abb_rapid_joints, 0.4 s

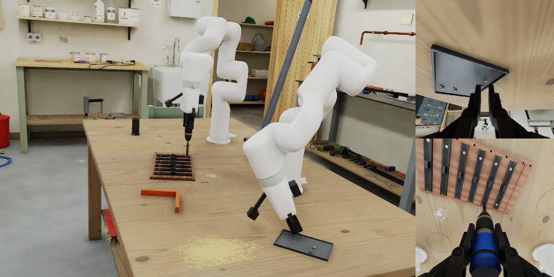R joints 51 -7 -3 132 -1 55 48, 342 -23 181, 0 -1 -100, 0 -100 1, 31. L joints 65 -30 -110 137 -61 69 -21, 240 648 44, -47 17 -86, -34 -94 0, 12. Camera 873 1490 560, -37 -89 -27, -93 36 7
T_ROB_R: MoveAbsJ [50.9,-6.7,-3.1,132.4,-1.1,54.6,48.4], vmax, fine, tool0;
T_ROB_R: g_MoveTo 31.2;
T_ROB_L: MoveAbsJ [65.0,-29.8,-109.9,137.0,-60.8,68.8,-21.4], vmax, fine, tool0;
T_ROB_L: g_MoveTo 12.0;

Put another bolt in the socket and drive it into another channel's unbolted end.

T_ROB_R: MoveAbsJ [50.7,-6.2,-3.2,133.1,-1.1,53.3,48.2], vmax, fine, tool0;
T_ROB_R: g_MoveTo 0.0;
T_ROB_L: MoveAbsJ [66.8,-31.5,-112.1,136.5,-61.9,68.9,-19.4], vmax, fine, tool0;
